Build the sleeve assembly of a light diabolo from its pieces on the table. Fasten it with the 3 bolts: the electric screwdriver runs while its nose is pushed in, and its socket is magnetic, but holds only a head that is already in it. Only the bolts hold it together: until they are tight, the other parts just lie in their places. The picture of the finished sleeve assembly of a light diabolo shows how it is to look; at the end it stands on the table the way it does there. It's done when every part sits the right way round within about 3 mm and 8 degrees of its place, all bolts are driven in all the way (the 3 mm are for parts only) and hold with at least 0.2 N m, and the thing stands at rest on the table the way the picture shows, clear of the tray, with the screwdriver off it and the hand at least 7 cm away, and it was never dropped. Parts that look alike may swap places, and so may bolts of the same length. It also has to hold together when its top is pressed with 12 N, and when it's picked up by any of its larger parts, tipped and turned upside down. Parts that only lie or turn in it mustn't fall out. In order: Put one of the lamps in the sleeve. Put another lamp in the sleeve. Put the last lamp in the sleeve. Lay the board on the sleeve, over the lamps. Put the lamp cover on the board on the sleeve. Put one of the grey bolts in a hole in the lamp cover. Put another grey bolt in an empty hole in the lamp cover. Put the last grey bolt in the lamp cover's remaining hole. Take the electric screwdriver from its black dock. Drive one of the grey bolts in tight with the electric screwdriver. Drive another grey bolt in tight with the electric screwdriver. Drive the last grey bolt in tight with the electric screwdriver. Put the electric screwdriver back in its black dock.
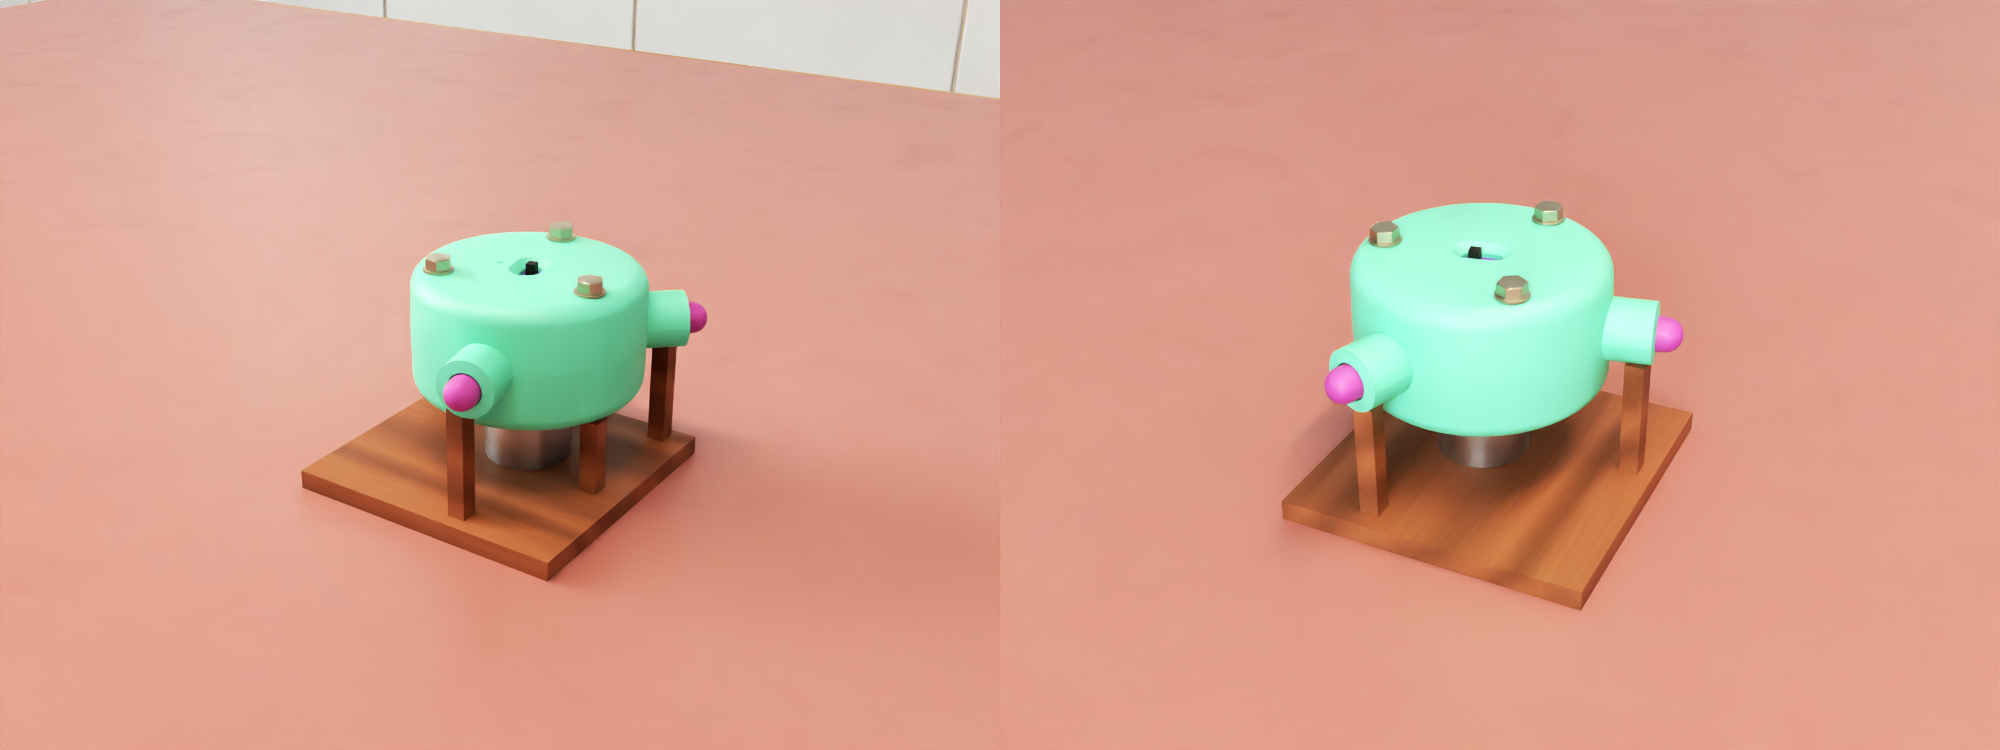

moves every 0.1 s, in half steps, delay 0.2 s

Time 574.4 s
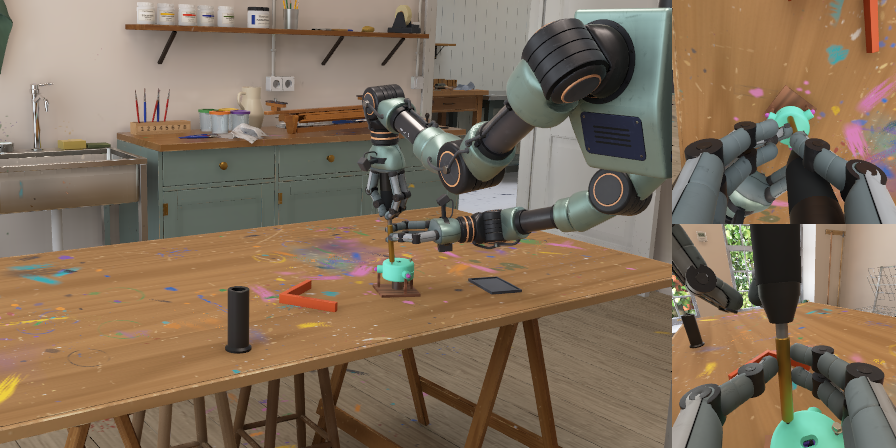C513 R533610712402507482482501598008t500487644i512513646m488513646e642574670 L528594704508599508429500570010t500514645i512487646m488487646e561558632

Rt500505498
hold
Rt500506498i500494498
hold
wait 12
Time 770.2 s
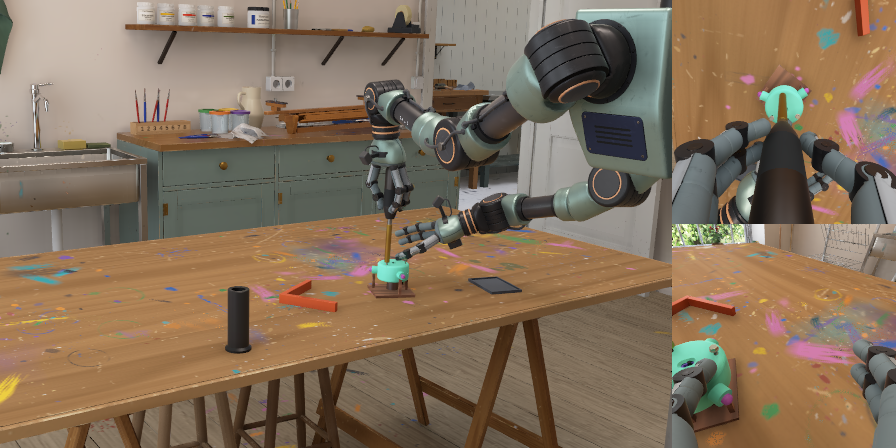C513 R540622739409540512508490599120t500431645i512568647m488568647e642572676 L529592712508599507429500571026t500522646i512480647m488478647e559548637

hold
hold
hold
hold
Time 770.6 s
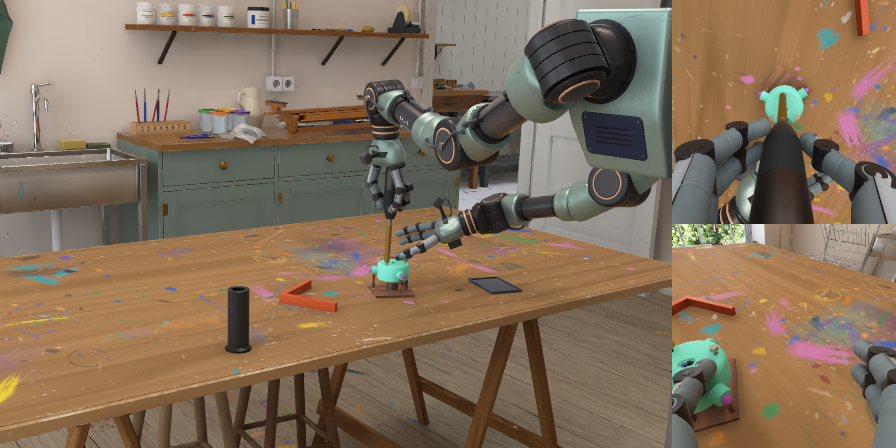C513 R540622739409540512508490599120t500431645i512568647m488568647e642572676 L529592712508599507429500571026t500522646i512480647m488478647e559548637

hold
hold
hold
hold
hold
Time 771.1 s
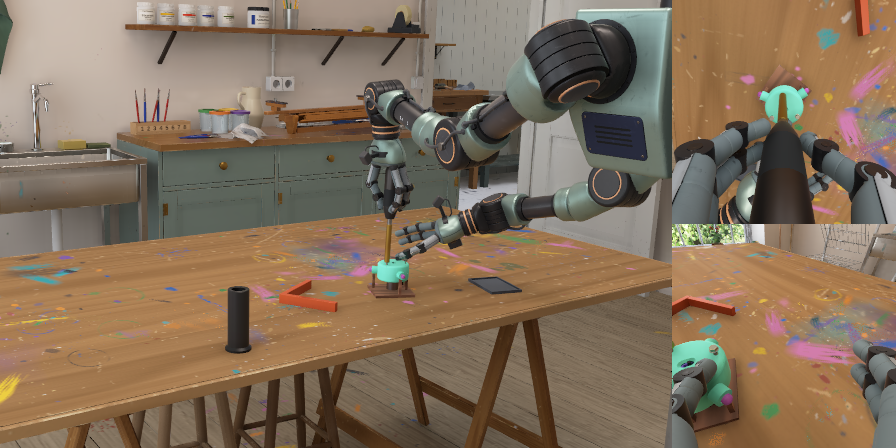C513 R540622739409540512508490599120t500431645i512568647m488568647e642572676 L529592712508599507429500571026t500522646i512480647m488478647e559548637

hold
hold
hold
hold
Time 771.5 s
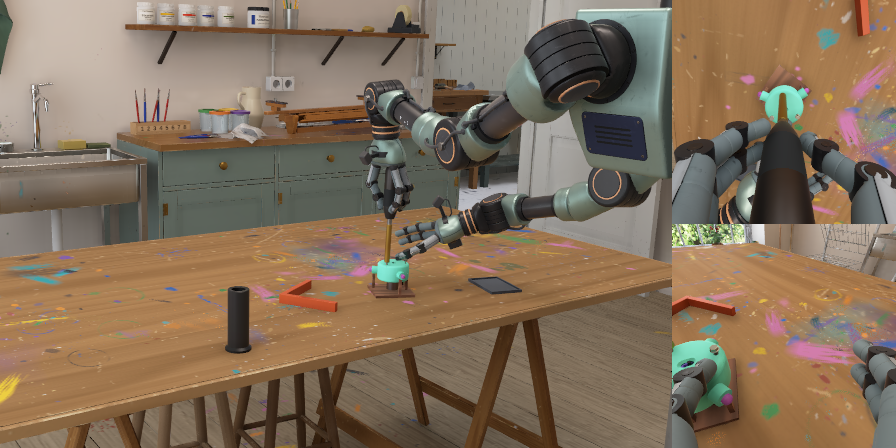C513 R540622739409540512508490599120t500431645i512568647m488568647e642572676 L529592712508599507429500571026t500522646i512480647m488478647e559548637

hold
hold
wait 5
Lt500499499m500502500
hold
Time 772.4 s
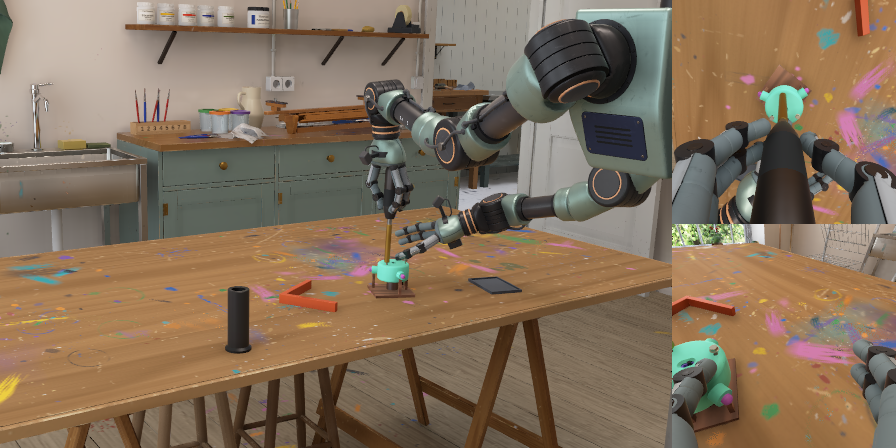C513 R540622739409539512508490599120t500431645i512568647m488568647e642572676 L529592712508599507429500571025t500522646i512480647m488479647e559548637

Lt500499500
hold
Rt500500501 L501500498497500501500
hold
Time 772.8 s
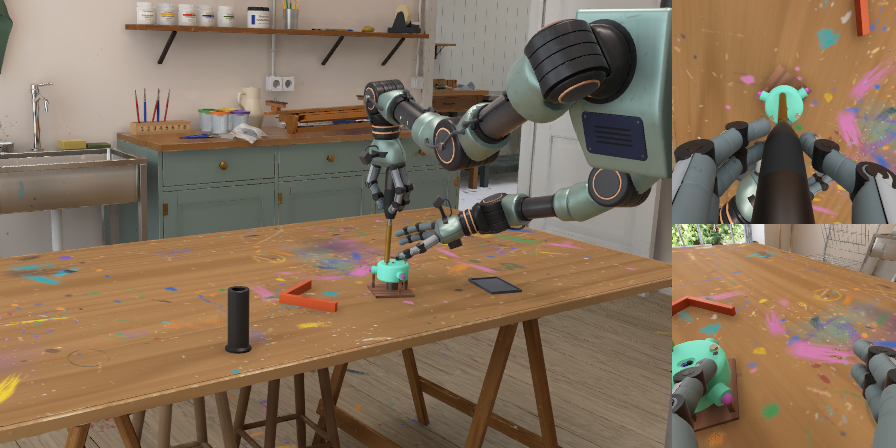C513 R540622739409540512508490599120t500431645i512568647m488568647e642572676 L529592712508599507429500571025t500522646i512480647m488479647e559548637

L500498500497500503500
L498498499496500505500m500502499
Rt500500499 L499500497495500507500t500499499m500502499
L499502497493500506500t500498499i500501500m500502499
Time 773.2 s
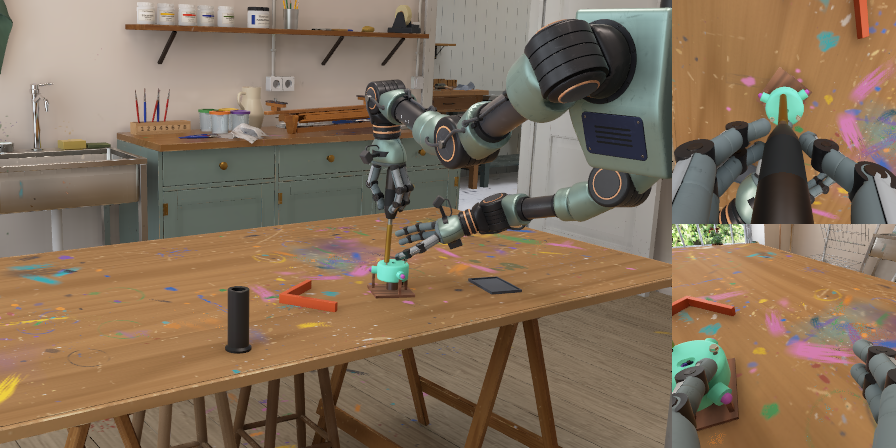C513 R540622739409539512508490599120t500431646i512568647m488568647e643572676 L529592712506600505429501570025t500522646i512480647m488478647e559548638

L499500497493500506500
L500498500495500507500
L501500498
L501500498497498501500
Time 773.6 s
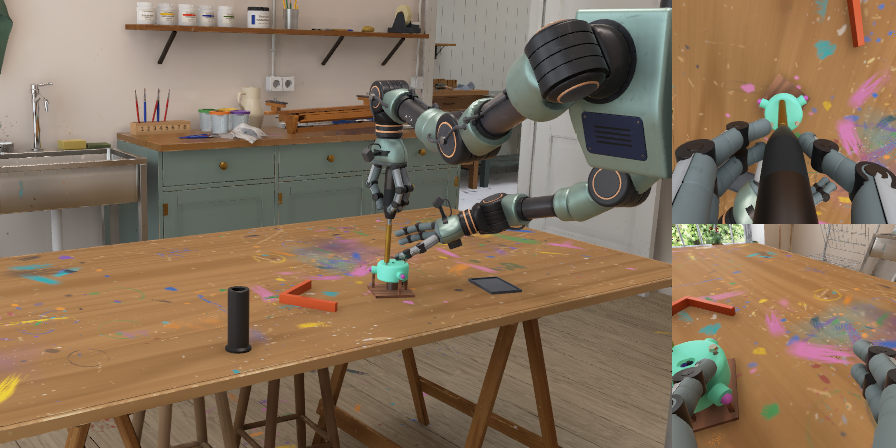C513 R540622739409539512509490599120t500431645i512568647m488568647e642572676 L528592712502600501429500570024t500521646i512481647m488479647e560546639

hold
L499498497499500502500t500501500i500499500m500501500
Rt500500501 Lt500499500m500502500
Lt500496499i500502499m500504499
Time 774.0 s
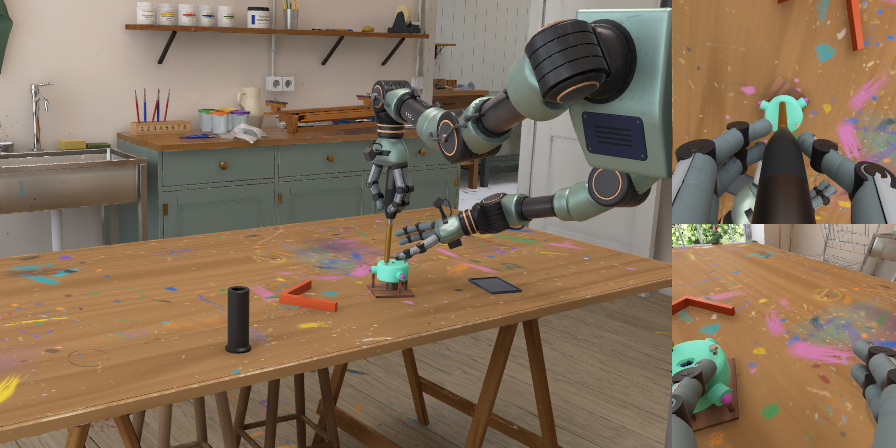C513 R540622739409540512509490599120t500431645i512568647m488568647e642572676 L529592712500600500428500570023t500520645i512481647m488479647e560545640

L500498500t500492497i500505498m500507498
R504516495 Lt500491497i500507498m500508498
Lt500493498i500504499
Lt500495499
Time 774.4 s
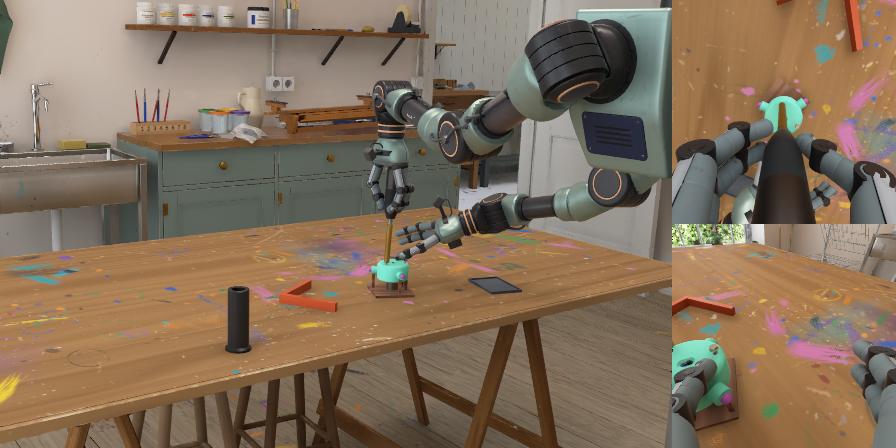C513 R540622739409539512508490599120t500431646i512568647m488568647e642572676 L529592712499600499429500570020t500519645i512484645m488480647e561546640

Lt500496499m500507498
Lt500498499i500498500m500506498
Lt500499500i500497501m500505499
Lm500504499
Lt500499500i500498501
Lm500503499
Lt500499499i500498500
Rt500500499
Li500499501
Lt500497499i500501500m500504499
Lt500494498i500503499m500506498
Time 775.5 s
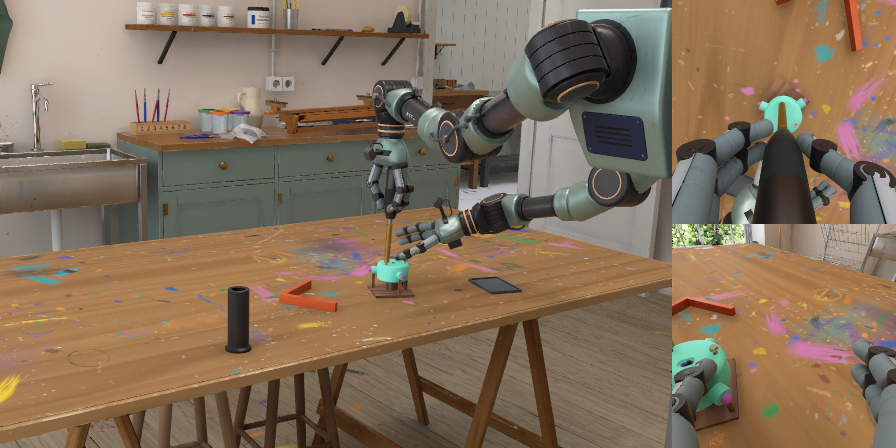C513 R540622739409539512508490599120t500431645i512568647m488568647e642571677 L529592712499600500429500570022t500520645i512482646m488480647e561545640

hold
Rt500500501
Lt500496499i500501500
Lt500497499
Lm500505499
Li500499501
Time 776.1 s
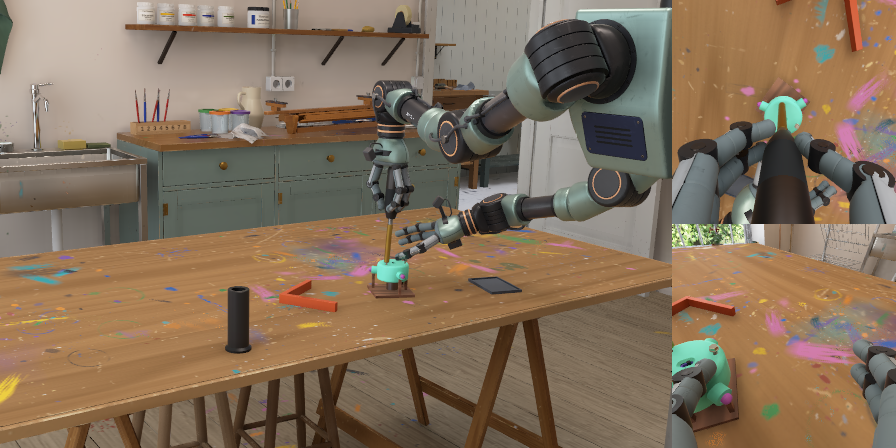C513 R540622739409539512509490599120t500431645i512568647m488568647e642571676 L528592712499600499429500570019t500518645i512485645m488480647e560545640

Lt500499500m500502500
Lt500500501
Li500499500
Lt500501500m500502499
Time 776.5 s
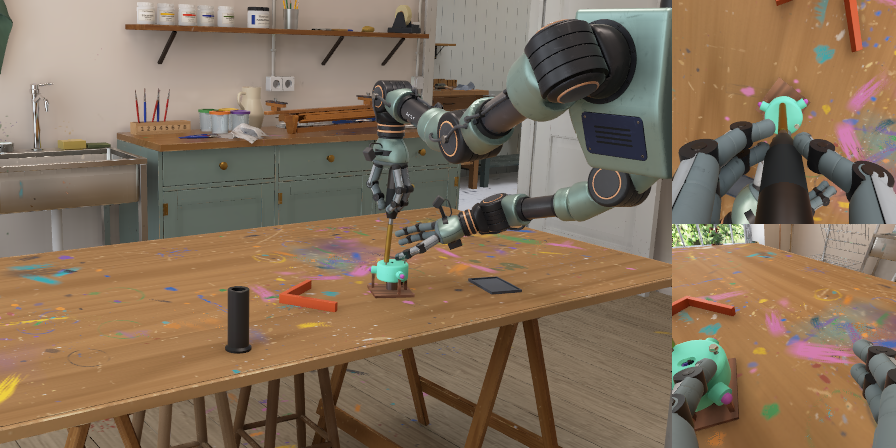C513 R540622739409539512508490599120t500431646i512568647m488568647e642571676 L528592711499600499429500570018t500517645i512484646m488481647e560545640

R503512497 Lt500499500m500502499
R504514495 Lt500501500m500501500
Lt500499500m500502500
Lt500501500i500499501m500501500
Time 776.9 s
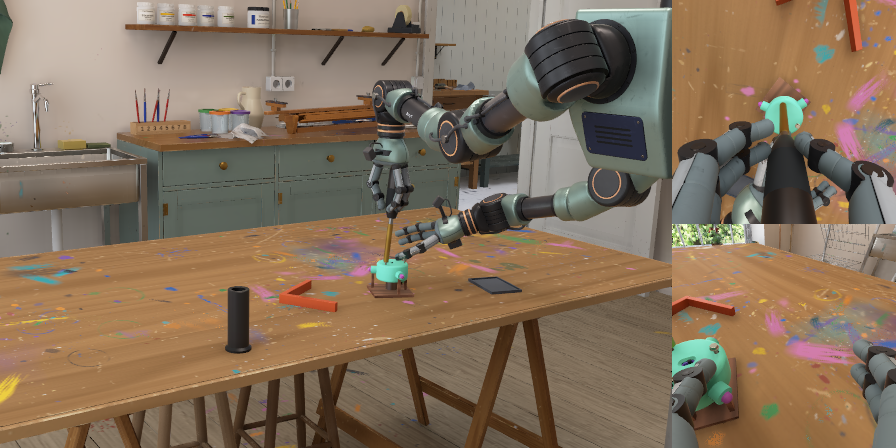C513 R540622739409540512508490599120t500431646i512568647m488568647e642571676 L529592712499600500429500570019t500518645i512483646m488481647e561545640

Lt500499500i500500501m500502500
hold
hold
hold
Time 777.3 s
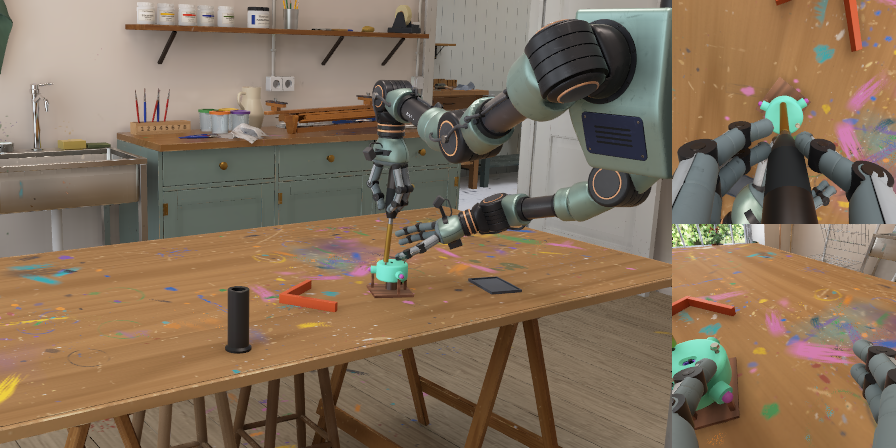C513 R540622739409539512508490599120t500431646i512568647m488568647e642571676 L529592712499600500429500570019t500518645i512483647m488482647e560545640

hold
hold
Rt500501500
hold
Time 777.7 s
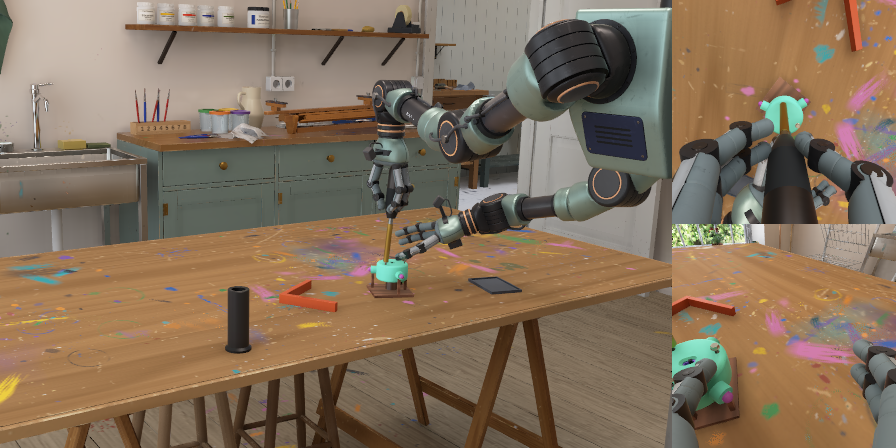C513 R540622739409539512508490599120t500431646i512568647m488568647e642571676 L529592712499600500429500570019t500518646i512483647m488482647e560545640

hold
Lt500501500i500499500m500500499
Lt500499500i500501500m500502500
hold
Lm500502500
